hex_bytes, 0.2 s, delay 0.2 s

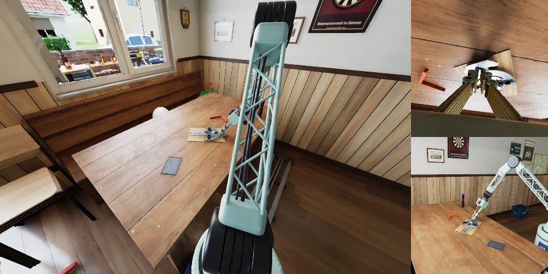R 144 644 951, -44 84 31, -57 0 -82, 5. Base. Head -56 37. Camera 1456, 0 60 80, 100 0 0

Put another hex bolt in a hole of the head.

7B180278D7B3866705FFB800800800800800
